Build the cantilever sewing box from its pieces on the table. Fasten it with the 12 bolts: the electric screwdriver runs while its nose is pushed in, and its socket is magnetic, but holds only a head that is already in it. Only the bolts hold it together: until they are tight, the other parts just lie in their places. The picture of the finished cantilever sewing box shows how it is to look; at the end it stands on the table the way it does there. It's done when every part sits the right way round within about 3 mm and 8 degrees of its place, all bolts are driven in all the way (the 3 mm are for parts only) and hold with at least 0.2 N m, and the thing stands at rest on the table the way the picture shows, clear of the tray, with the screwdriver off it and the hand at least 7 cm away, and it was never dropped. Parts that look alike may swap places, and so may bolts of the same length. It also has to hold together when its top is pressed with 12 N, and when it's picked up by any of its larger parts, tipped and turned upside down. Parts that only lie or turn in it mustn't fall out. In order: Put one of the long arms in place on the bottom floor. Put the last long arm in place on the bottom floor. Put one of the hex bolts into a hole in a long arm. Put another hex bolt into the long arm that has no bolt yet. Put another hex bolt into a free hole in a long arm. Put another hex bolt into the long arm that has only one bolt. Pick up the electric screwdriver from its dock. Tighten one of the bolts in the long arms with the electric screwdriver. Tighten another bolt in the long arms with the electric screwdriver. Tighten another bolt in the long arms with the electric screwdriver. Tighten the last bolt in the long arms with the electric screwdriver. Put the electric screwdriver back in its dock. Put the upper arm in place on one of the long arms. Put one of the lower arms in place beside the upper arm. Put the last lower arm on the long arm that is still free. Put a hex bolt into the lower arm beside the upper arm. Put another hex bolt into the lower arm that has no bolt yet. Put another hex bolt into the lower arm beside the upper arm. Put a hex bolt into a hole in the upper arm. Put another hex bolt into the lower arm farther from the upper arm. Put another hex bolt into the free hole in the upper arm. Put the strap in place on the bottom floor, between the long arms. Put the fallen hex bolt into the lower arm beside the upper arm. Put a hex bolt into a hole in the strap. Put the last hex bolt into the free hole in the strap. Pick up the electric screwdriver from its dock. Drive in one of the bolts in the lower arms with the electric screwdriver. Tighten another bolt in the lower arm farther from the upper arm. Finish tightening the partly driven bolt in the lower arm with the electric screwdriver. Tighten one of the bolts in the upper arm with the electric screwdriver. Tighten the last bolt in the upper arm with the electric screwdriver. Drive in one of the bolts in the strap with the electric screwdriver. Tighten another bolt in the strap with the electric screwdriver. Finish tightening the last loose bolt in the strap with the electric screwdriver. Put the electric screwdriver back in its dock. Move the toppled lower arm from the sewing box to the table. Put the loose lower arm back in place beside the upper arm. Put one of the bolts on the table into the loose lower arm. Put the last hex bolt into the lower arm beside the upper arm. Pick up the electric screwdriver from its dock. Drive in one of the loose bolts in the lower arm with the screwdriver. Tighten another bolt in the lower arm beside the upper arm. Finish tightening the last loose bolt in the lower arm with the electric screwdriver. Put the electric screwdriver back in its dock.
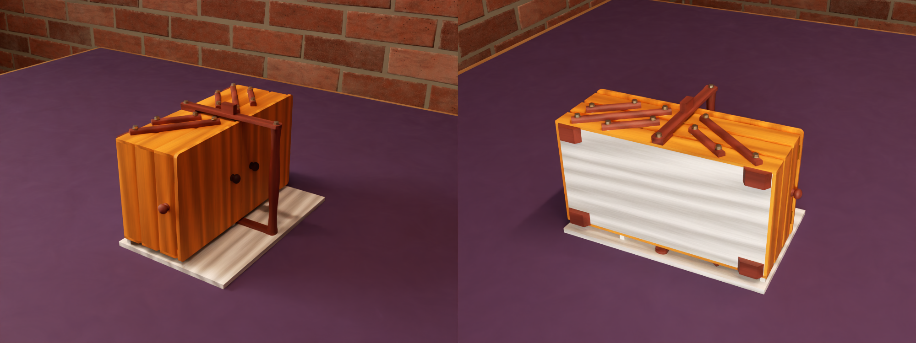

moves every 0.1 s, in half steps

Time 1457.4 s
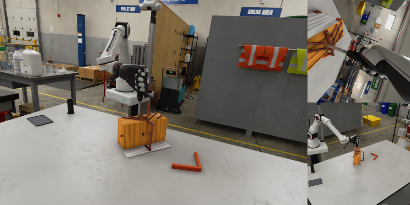C517 R495548447541534415590499544000t592636613i531550589m508551578r483552569l458562570e442472575

R499500504
hold
hold
R499488504
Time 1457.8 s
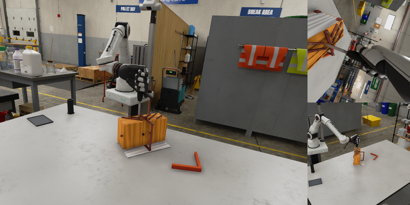C517 R495548447541533415590499544000t592636613i531550589m508551578r483552569l458562570e442472575

R499472504
R498466501
hold
R499494502
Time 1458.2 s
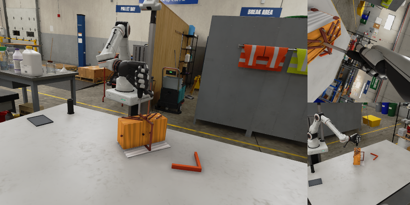C517 R495543447542533415590499544000t592636613i531550589m508551578r483552569l458562570e442471577

hold
hold
hold
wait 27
R500496506502502501500
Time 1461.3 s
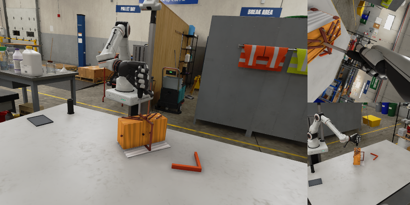C517 R495543447542532415590499544000t592636613i531550589m508551578r483552569l458562570e442471577

R507488514502512501500
R516482525500522500500
R523482537499528502500
R524488543499530502500
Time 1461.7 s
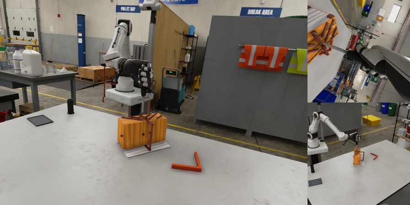C517 R498541450529532410595499531000t592636613i531550589m508551578r483552569l458562570e444466586

R524496550502526501500
R524504550502518501500
R521506545
R516504535
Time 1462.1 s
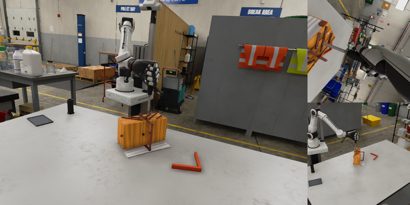C517 R502542459517532407598499517000t592636613i531550589m508551578r483552569l458562570e447461598

R511502528
R507502520
hold
hold
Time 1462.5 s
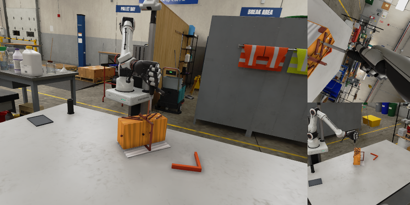C517 R504543464517532407599499517000t592636613i531550589m508551578r483552569l458562570e447460601

hold
hold
hold
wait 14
R492498500
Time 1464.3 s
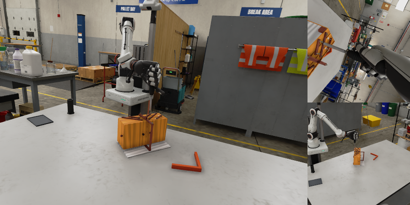C517 R504543464517532407598499517000t592636613i531550589m508551578r483552569l458562570e447460601

R483502495
R479508494
R484516498
R494518500
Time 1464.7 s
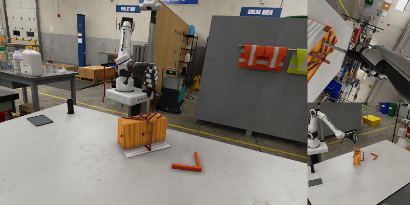C517 R501546462517532407598499518000t592636613i531550589m508551578r483552569l458562570e446461599

R498516501
R499512502
R499508504
R499504504
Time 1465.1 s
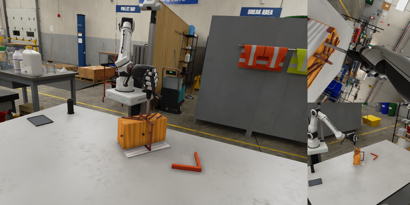C517 R501549462517532407598499518000t592636613i531550589m508551578r483552569l458562570e447462596

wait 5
R499496502
hold
R501498502
R501498502
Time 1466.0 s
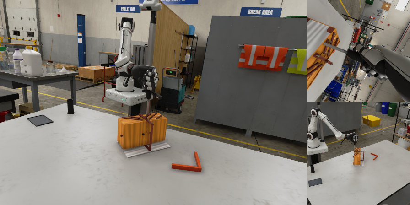C517 R501549462517532407598499517000t592636613i531550589m508551578r483552569l458562570e447462596

R502496501
hold
R501498502
hold
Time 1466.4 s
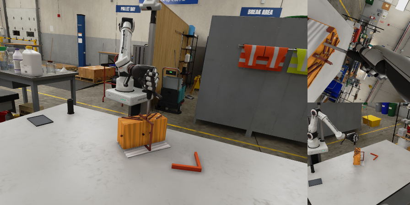C517 R501549462517532407598499517000t592636613i531550589m508551578r483552569l458562570e447462596

hold
hold
R497492503
R497482503
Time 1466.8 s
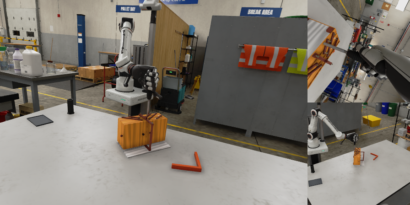C517 R502549462517532407598499517000t592636613i531550589m508551578r483552569l458562570e447462596

R501474504
R505470503
R511478507
R518486511
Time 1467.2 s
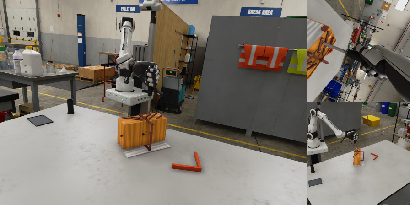C517 R503544462517532407598499518000t592636613i531550589m508551578r483552569l458562570e447461599

R516494510
R509496506
hold
hold
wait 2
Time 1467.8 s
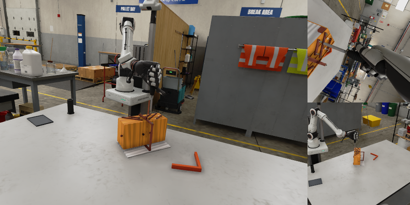C517 R505543463517532407598499517000t592636613i531550589m508551578r483552569l458562570e447460600

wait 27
R496498501
R489498495
R481498487
R477500484
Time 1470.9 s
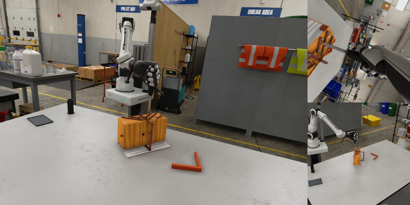C517 R502543461517532407598499518000t592636613i531550589m508551578r483552569l458562570e447461599

R477502484
R485508488
R491516494
R496516499
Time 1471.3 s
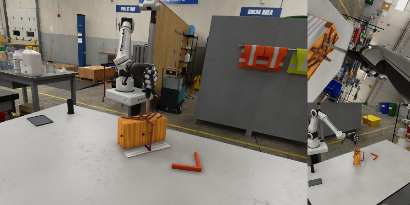C517 R500546459517532407598499518000t592636613i531550589m508551578r483552569l458562570e446462595

R497514503
R497510503
R499506504
hold
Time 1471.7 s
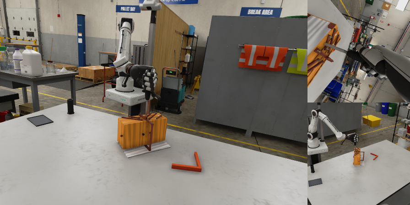C517 R500549459517532407598499518000t592636613i531550589m508551578r483552569l458562570e446463594

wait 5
R499498502
R500498500
hold
R502496501
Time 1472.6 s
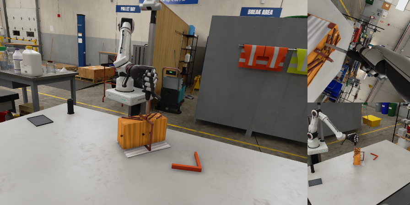C517 R500549458517532407598499517000t592636613i531550589m508551578r483552569l458562570e447463593

hold
hold
R500498500
R502498501
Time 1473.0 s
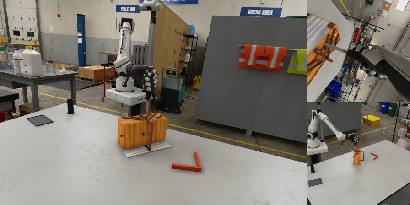C517 R500549458517532407598499517000t592636613i531550589m508551578r483552569l458562570e447463593

hold
R497496503
R497490503
R499482504
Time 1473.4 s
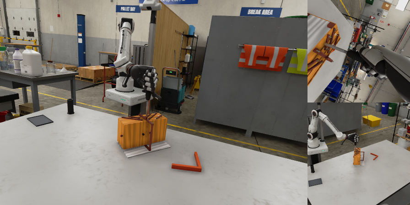C517 R500548458517532407598499517000t592636613i531550589m508551578r483552569l458562570e447463593

R501474504
R502470507
R509478515
R515488522
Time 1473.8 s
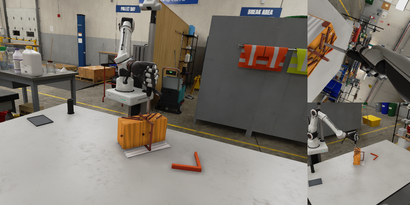C517 R501544459517532407598499517000t592636613i531550589m508551578r483552569l458562570e447461597

R518494525
R519496523
R512496516
hold
